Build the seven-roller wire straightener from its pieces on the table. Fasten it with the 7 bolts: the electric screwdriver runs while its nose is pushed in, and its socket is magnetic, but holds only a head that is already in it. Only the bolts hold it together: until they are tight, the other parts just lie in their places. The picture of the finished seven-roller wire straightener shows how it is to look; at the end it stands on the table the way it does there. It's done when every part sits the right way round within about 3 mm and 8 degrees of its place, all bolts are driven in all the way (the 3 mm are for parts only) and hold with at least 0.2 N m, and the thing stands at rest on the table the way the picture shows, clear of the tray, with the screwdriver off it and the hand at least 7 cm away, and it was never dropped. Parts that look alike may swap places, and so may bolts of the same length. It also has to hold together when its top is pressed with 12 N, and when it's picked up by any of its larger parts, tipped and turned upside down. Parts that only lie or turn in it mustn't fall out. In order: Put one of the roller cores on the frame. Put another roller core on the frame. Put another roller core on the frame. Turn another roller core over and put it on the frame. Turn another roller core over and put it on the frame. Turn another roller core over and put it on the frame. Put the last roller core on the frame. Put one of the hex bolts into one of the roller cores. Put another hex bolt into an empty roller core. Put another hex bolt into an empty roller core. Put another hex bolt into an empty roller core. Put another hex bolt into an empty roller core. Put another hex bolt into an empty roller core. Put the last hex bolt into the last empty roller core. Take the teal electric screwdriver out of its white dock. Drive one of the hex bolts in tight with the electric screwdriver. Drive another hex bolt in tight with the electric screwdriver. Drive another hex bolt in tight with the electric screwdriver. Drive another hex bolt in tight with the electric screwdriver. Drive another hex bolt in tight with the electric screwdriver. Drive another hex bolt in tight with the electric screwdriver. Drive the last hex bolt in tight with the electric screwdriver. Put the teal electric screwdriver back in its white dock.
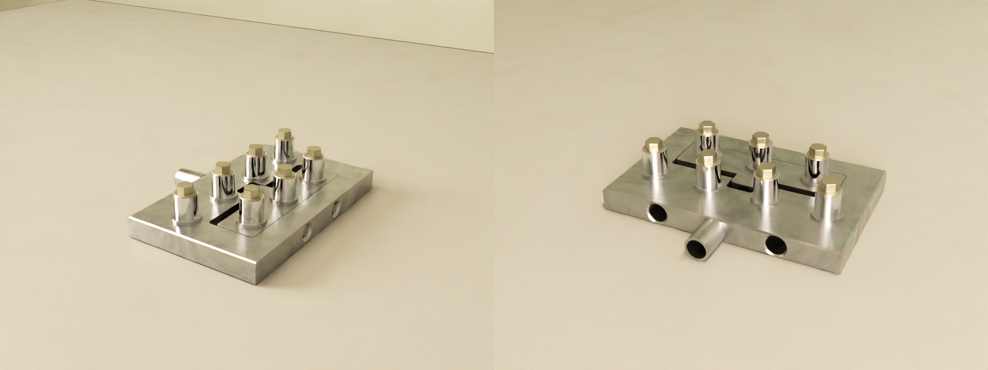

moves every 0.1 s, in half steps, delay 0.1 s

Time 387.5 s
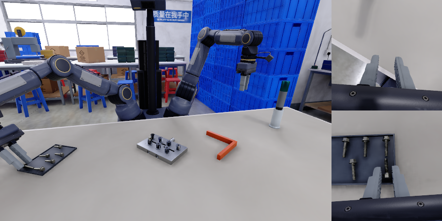C522 R389590358563577489482500402014e385525434 L596554455500600500427500432025e562491526

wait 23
R500494502
R500482500
R504470500500502502500
R508462501500506504500
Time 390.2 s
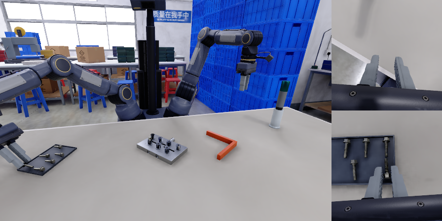C522 R389588358563577488482500402014e385525434 L596554455500600500427500432025e562491526

R519462504501512508500
R537470506503520512500
R555480508506530517500
R570488510509542523500
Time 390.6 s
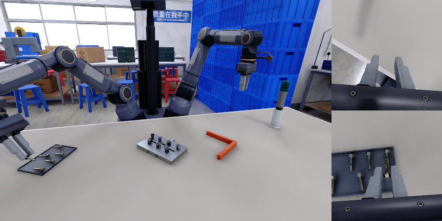C522 R394582359556581483471501404014e389516438 L596554455500600500427500432025e562491526

R582490513511550527500
R588490516515554528500
R592490515519554526500
R597492519521556524500
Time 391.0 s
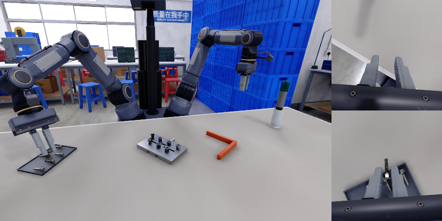C522 R411580361532591475439500421014e401501448 L596555455500600500427500432025e562491526

R597492521525558523500
R597490523527558521500
R599488523530558517500
R598486525530558513500
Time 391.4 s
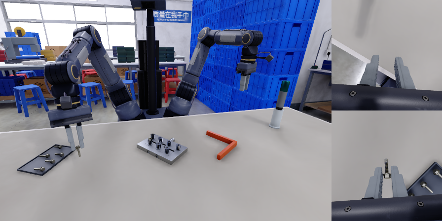C522 R431578365509598483413499451014e415496449 L596555455500600500427500432025e562491526

R598484525531558510500
R602484526533558508500
R603488524533558504500
R604488526532556500500
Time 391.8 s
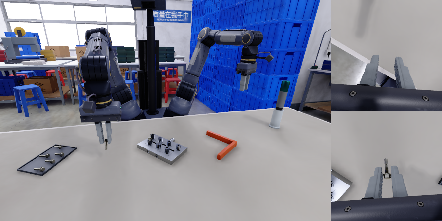C522 R453575370499600505400499491014e430498441 L596555455500600500427500432025e562491526

R604490528534556496500
R608492528533556492500
R603496524531554490500
R589500520525548489500
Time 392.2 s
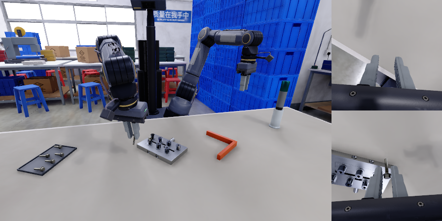C522 R475573376508596527405499531014e442505433 L596555455500600500427500432025e562491526

R566504514519536490500
R543506509511524493500
R525506505505514495500
R510502503502506498500
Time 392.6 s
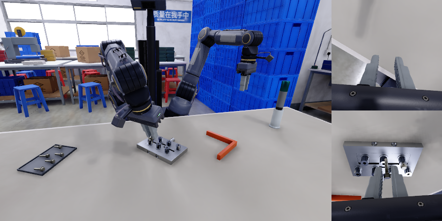C522 R488575378521591535415499552014e447509429 L596555455500600500427499432025e562491526

hold
hold
hold
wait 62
R501500506
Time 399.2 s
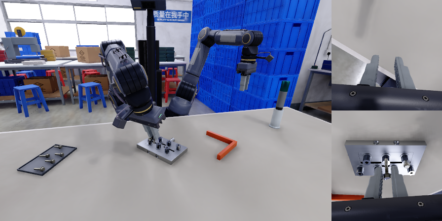C522 R489575378522591535416500554014e447509429 L596555455500600500427499432025e562491526

R505500509
R505498511
R505498509
R505500509
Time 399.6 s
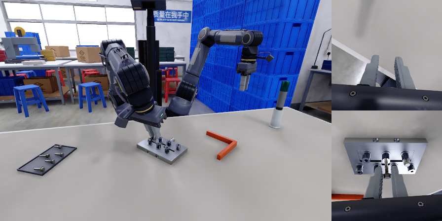C522 R490575380522591535416500554014e447508430 L596555455500600500427499432025e562491526

R507502511
R507504511
R505504511
R503504510
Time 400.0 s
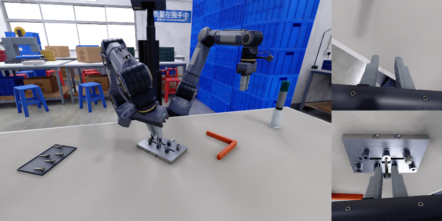C522 R492576382522591535416500554014e447508431 L596555455500600500427499432025e562491526

R503504508
R503506506
R500508504
R498510502
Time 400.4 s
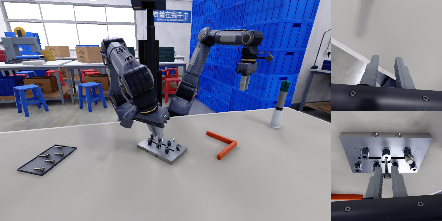C522 R493577383522591535416500554014e448507431 L596555455500600500427499432025e562491526

R498508502
R498504504
R500502504502500498500
R500500502505500495500
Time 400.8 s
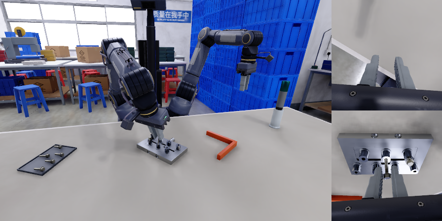C522 R493579383522591535416500554014e448507431 L596555455500600500427499432025e562491526

R498498500511500493500
R496500498515500490500
R496500496519500488500
R496500496519500488500
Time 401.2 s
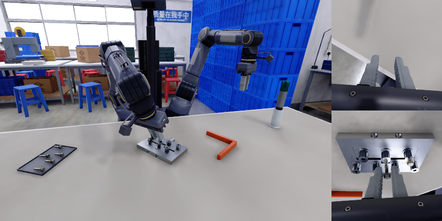C522 R492579383527586543416500554014e447510428 L596555455500600500427499432025e562491526

R496502496517500490500
R496504498517500490500
R496504498517500490500
R496506498513500492500
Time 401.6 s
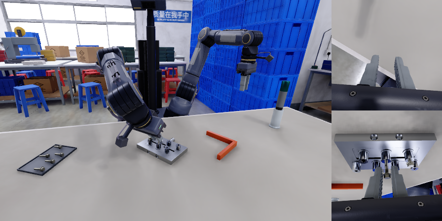C522 R492580382533578553416499554014e445516422 L596555455500600500427499432025e562491526

R498506498505500495500
R498508500
R498508502
R498508502
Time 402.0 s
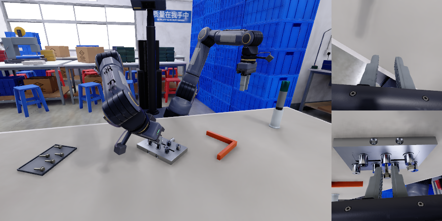C522 R492581381535575557416499553014e445520419 L596555455500600500427499432025e562491526

R498508502
R498508502
R498508500
R498506500
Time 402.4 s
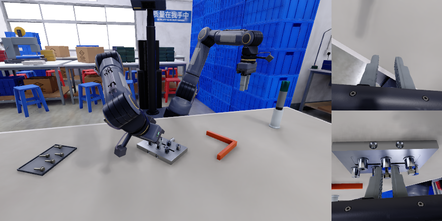C522 R491583382535575556416499553014e445520419 L596555455500600500427499432025e562491526

hold
R498500502
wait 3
R498498502500500500514
R498498502500500500506
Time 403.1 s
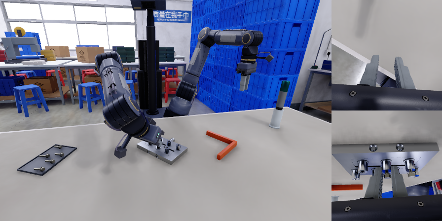C522 R491584381535575556416499554014e445520419 L596555455500600500427499432025e562491526

hold
R500500500
hold
hold
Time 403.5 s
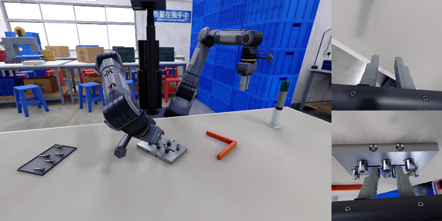C522 R491584381535575556416499553024e445520419 L596555455500600500427499432025e562491526

R498498502
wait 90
R498490502
R498476502
R494464501496502500500
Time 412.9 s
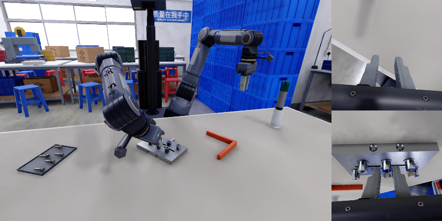C522 R491584381535575556416499554020e445520419 L596555455500600500427499432025e562491526

R486460498494504503500
R471470495489510507500
R455482493483516512500
R437494491478524517500e477446547
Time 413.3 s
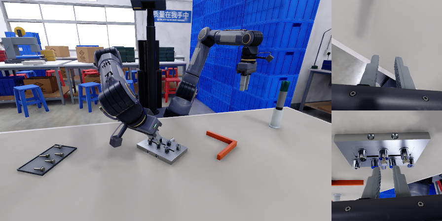C522 R489577381535578552418500557020e443515422 L596555455500600500427499432025e562491526

R418502487473530523500
R404508485469534530500
R397508484470536534500
R391506482470538536500
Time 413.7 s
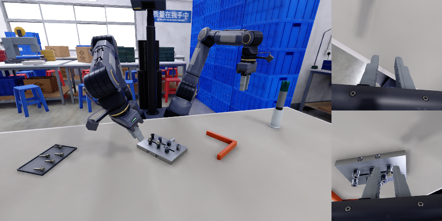C522 R473577378530591530431499572020e437504434 L596555455500600500427499432025e562491526

R388504485470538540500
R388504489475538541500
R388504491479538541500
R386504489481538544500
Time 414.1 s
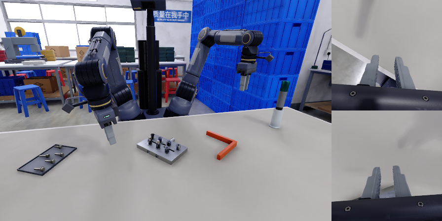C522 R451578375509600505453500588020e434496445 L596555455500600500427500432025e562491526

R388504491485538546500
R388504493487538546500
R389504495489538546500
R385504495494538549500
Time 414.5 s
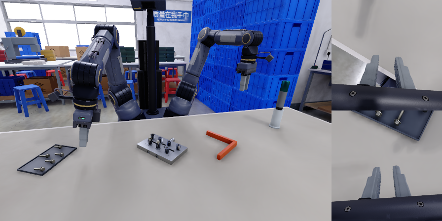C522 R428579373478597495479500598020e437494448 L596555455500600500427500432025e562491526

R389504497498538549500
R401506497499534544500
R417510500502528536500
R444512501503520526500
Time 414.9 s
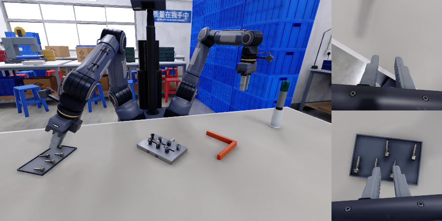C522 R405581372447585502506501600020e446499441 L596555455500600500427500432025e562491526

R464512502502512516500
R482506502501506508500
R492502503500502504500
hold
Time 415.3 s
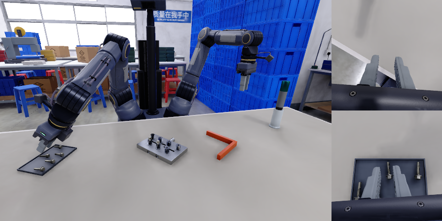C522 R397583372437577510516500599020e449504435 L596555455500600500427500432025e562491526

hold
hold
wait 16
R500504502500500500503
R500514504500498500500
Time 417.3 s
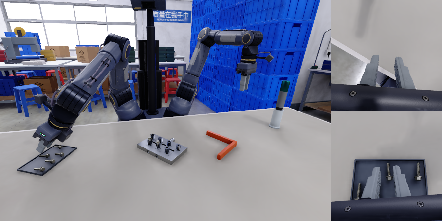C522 R397583372436576510516500599020e449505435 L596555455500600500427500432025e562491526

R500524504500496500500
R500528504
R500528504500498500495
R500520502
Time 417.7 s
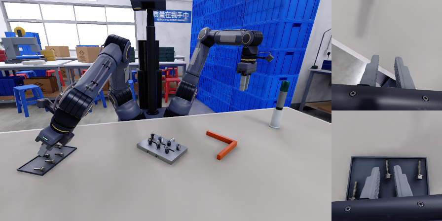C522 R397587373436576509514500599023e450506434 L596555455500600500427500432025e562491526

R498510502
R498504502498500498505
hold
hold
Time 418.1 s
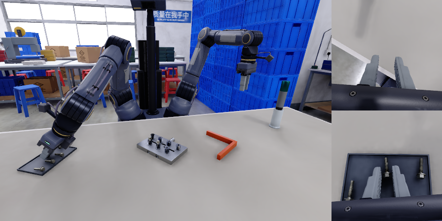C522 R397591373436576508514501599018e451506433 L596555455500600500427500432025e562491526

R500498502500500500482
hold
hold
hold
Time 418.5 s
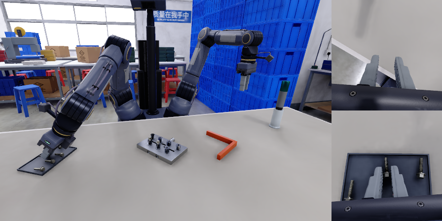C522 R397590373436577508514501599014e451506433 L596555455500600500427500432025e562491526

R498500500
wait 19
R500494502
R500482504
R504470504
R510462503500500496500
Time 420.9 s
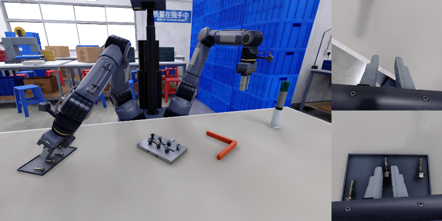C522 R397589373436577508514501599014e451506434 L596555455500600500427500432025e562491526

R523464507499498490500
R538472512498494484500
R558480517499492478500
R579488525499490470500
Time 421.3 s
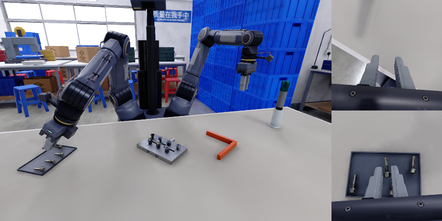C522 R402582375441581506512501599014e448501439 L596555455500600500427500432025e562491526

R594488529498490462500
R605486534497488458500
R607484534499488458500
R611484533501486458500
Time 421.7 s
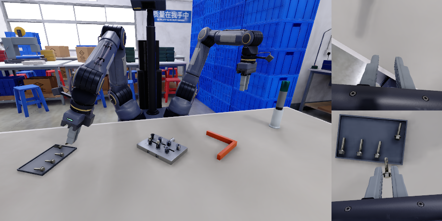C522 R420580380462593501504501600014e442493450 L596555455500600500427500432025e562491526

R611486533501486456500
R611486533503486455500
R607488534503486457500
R609488534505488457500
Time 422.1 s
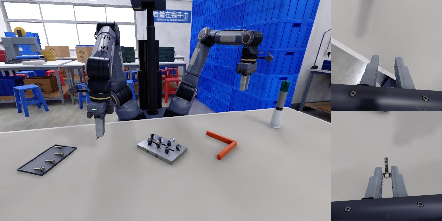C522 R443577387492600499494500600014e435490458 L596555455500600500427499432025e562491526

R611488535505488457500
R613488537507486457500
R605492536505488459500
R586496528506490465500
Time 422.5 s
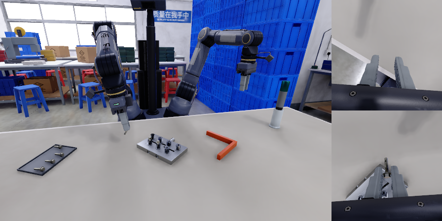C522 R466574394521598503484500599014e431489460 L596555455500600500427500432025e562491526

R563500521505492473500
R542504513504494481500
R523504509503498490500
hold
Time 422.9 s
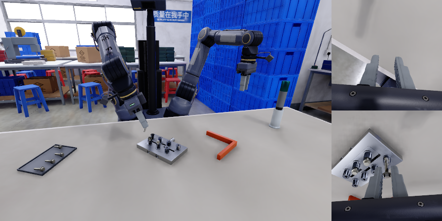C522 R481574398539591509478500598014e430489459 L596555455500600500427499432025e562491526

hold
hold
hold
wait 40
R504500502
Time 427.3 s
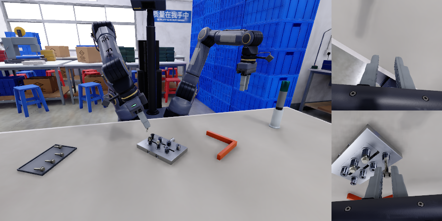C522 R482575399541591509478500598014e430489458 L596555455500600500427499432025e562491526

R508500503
R511500505
R509500505
R508502503
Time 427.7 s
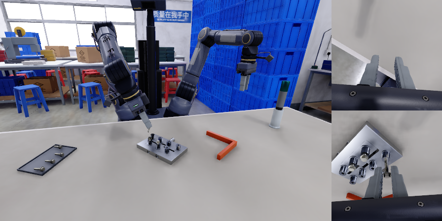C522 R484575399541591509478500598014e431489458 L596555455500600500427500432025e562491526

R508502503
R508502503
R506504503
R506506503
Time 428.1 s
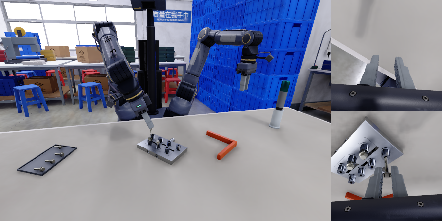C522 R486576400541591509478500598014e432490458 L596555455500600500427499432025e562491526

R508506503
R506506503
R502508502498500500500
R500508502
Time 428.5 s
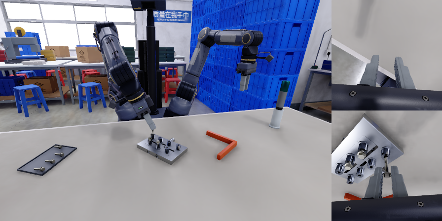C522 R487577400541591509478500598014e433490457 L596555455500600500427499432025e562491526

R498508502
R500506502
R500502502
R502498502501500494500
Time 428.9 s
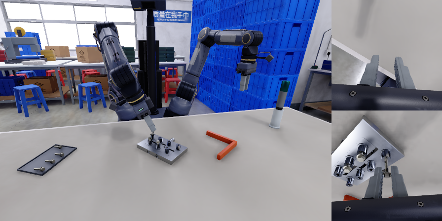C522 R487579400541591509478500598014e433490457 L596555455500600500427499432025e562491526

R500498502503500490500
R496500500504500483500
R494500501506500479500
R492500501505500477500
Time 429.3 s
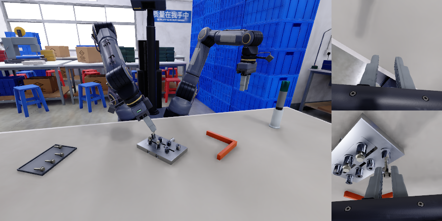C522 R487579400548587511478500598014e432490456 L596555455500600500427499432025e562491526

R492502501505500477500
R492502501504500479500
R494504501504500481500
R496504500502500486500
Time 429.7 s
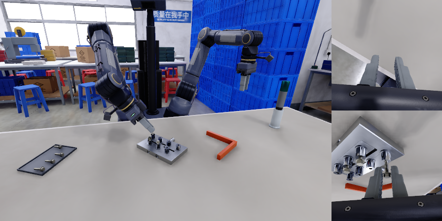C522 R486580400561578514478500598014e428492453 L596555455500600500427499432025e562491526

R498506500
R500508502
R500508502
R498508502
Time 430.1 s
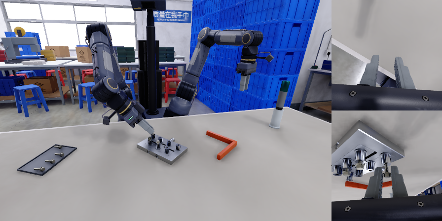C522 R486581400565575514478500598014e427493451 L596555455500600500427499432025e562491526

R498508500
R498508500
R498508500
hold
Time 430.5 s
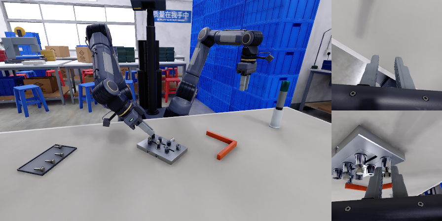C522 R486583400565575514478500598014e427493450 L596555455500600500427499432025e562491526

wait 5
R500500502500500500514
R500500502500500500506
hold
hold
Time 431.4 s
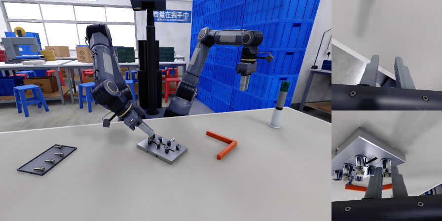C522 R486584400565575514478500598014e427493450 L596555455500600500427500432025e562491526

hold
hold
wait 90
R498498502
R498488502
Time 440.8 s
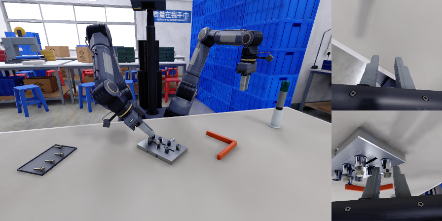C522 R486584400565575514478500598020e427493450 L596555455500600500427500432025e562491526

R498476500
R494464497500500502500
R485460494499502508500
R466470488496508517500
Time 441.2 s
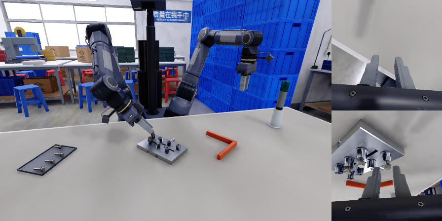C522 R485579399564576514478500598020e426492452 L596555455500600500427500432025e562491526

R446484482495512527500
R425498475494516539500
R406508469494520549500
R395512464494522555500
